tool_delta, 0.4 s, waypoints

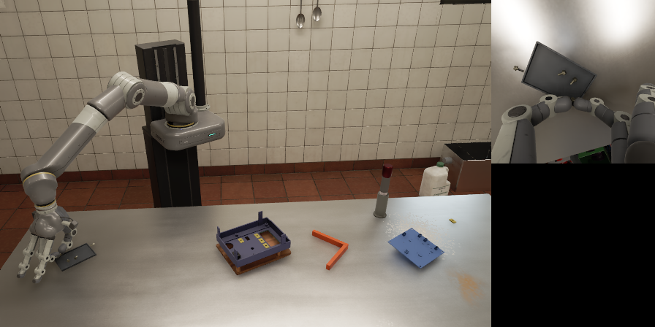R -622 859 1005, -1 100 -3, -37 -3 -93, 2, tips 0 -14 157, 30 118 163, 0 11 160, -30 119 162. Base. Camera 883, -1 47 88, 100 2 0

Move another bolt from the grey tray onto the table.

R501502489500501453498t500500500i500502499m500499499r500501500 B500500500
